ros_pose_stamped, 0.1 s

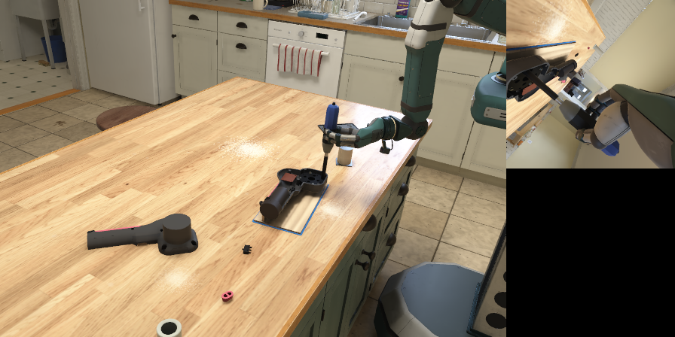R 459 371 182, 99 16 -2, -16 99 1, 26, tips 17 23 124, 23 65 125, 6 65 125. Base. Camera 85 1429 653, 44 -76 -47, -85 -52 4
pose: {position: {x: 0.4595, y: 0.3707, z: 0.1824}, orientation: {x: -0.055, y: 0.711, z: 0.061, w: 0.698}}
gripper: {position: 0.0261}
thumb: {thumb_x: 0.0167, thumb_y: 0.0234, thumb_z: 0.1241}
index: {index_x: 0.0232, index_y: 0.0645, index_z: 0.1252}
middle: {middle_x: 0.0059, middle_y: 0.0646, middle_z: 0.1249}
base: {forward: 0.0000, left: 0.0000, turn_left: 0.000}

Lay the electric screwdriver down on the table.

pose: {position: {x: 0.4594, y: 0.3709, z: 0.1841}, orientation: {x: -0.055, y: 0.711, z: 0.063, w: 0.698}}
gripper: {position: 0.0114}
thumb: {thumb_x: 0.0212, thumb_y: 0.0564, thumb_z: 0.1111}
index: {index_x: 0.0215, index_y: 0.0477, index_z: 0.1193}
middle: {middle_x: 0.0052, middle_y: 0.0514, middle_z: 0.1186}
